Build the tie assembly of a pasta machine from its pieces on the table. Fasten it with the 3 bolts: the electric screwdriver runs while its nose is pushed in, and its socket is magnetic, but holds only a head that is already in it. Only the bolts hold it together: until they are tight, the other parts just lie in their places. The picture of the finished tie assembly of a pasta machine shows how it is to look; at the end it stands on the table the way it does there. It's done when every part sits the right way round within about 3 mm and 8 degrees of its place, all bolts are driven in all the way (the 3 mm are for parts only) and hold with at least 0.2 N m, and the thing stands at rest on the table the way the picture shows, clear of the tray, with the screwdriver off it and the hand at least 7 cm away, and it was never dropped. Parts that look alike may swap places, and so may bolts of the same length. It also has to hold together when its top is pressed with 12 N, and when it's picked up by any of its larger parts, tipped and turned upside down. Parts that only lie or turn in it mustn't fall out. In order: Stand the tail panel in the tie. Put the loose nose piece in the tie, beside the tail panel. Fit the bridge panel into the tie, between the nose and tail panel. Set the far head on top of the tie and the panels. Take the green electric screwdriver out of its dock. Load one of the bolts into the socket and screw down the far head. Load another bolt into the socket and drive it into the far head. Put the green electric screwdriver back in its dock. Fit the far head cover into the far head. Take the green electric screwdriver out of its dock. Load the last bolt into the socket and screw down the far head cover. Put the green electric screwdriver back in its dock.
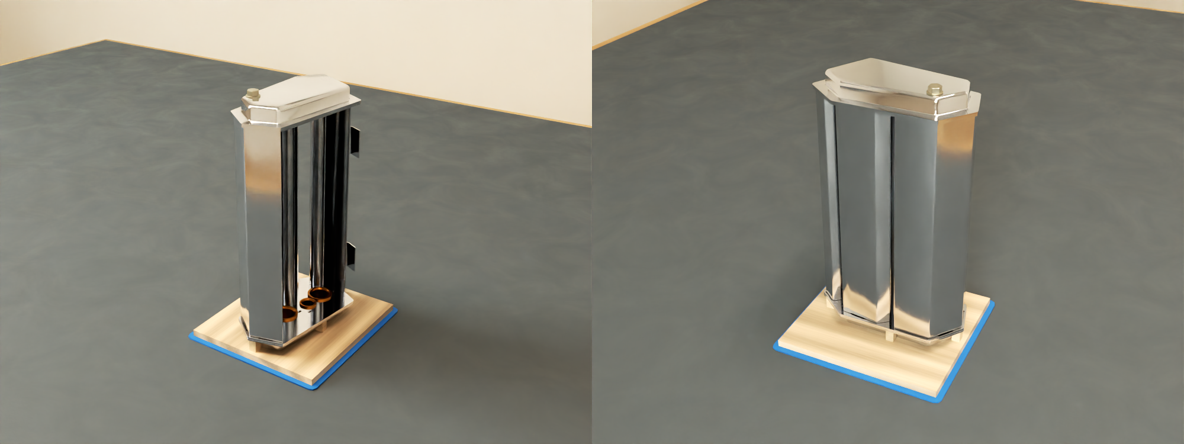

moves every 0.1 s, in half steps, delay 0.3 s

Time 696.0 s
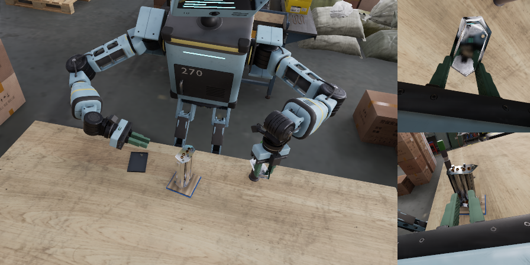C543 R467705453596524484483500401017e386677533 L568698417500600500596500528043e628651469

L401508523500534500500
L405510528500534500500
L410510535500532500500
L415506540500530500500
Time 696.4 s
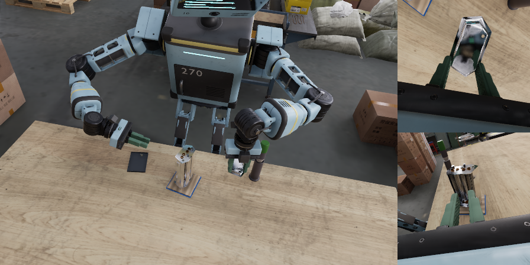C543 R467705453596524484483500401017e386677533 L546700421500600500600500502043e614653462

L423502543500528502500
L431502540500524502500
L445500532500518500500e458494494
L460500524500514500500
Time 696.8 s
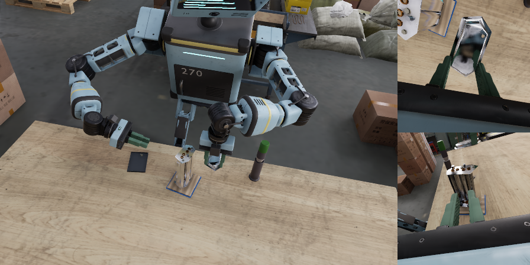C543 R467705453596524483483500401017e386677533 L526701429500600500597500478043e600654457

L471498518500510500500
L480500513502506500500
L487500508502504500500
L493500503500502500500
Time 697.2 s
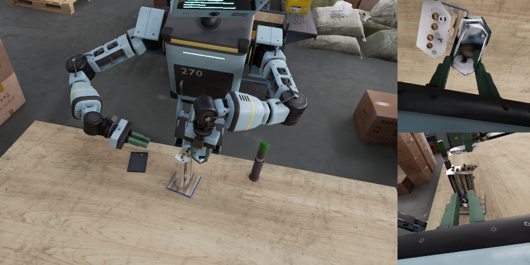C543 R467705453596524483483500401017e386677533 L515701436499600499594500465043e590653456

hold
L500500500
hold
hold
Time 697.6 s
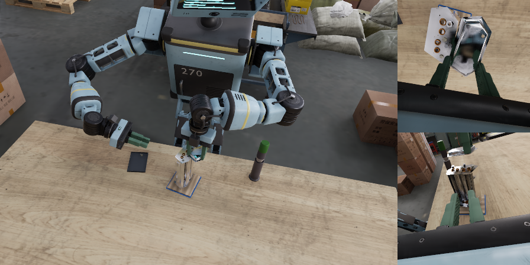C543 R467705453596524483483500401017e386677533 L512701437500600500593500462043e587654456

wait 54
L498500502
L487502506
L474506512
L463508517
L459508516
L461510514
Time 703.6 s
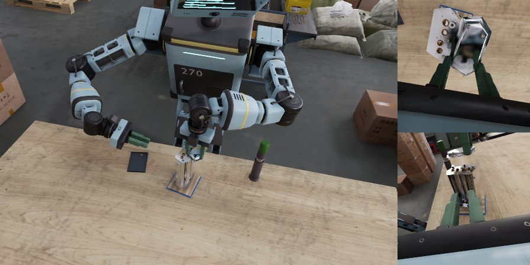C543 R467705453596524483483500401017e386677533 L510702438500600500593500462043e586654456

L470512512
L483514507
L491514505
L498510502
